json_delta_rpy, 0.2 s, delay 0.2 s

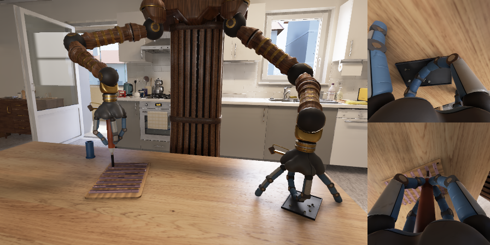R 557 -268 138, 0 -1 -100, -63 78 0, 20, tips 0 -25 178, 20 -7 178, 8 14 177, -15 10 173. L 628 481 5, 1 -6 -100, -99 -12 0, 0, tips 0 7 162, 126 0 172, 0 -8 162, -142 0 160. Base. Camera 1362 241 408, -96 -21 -20, -22 98 1

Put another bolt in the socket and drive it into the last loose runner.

{"right": {"position": {"x": -1.6, "y": 1.5, "z": 0.3}, "grip": 0.03}}
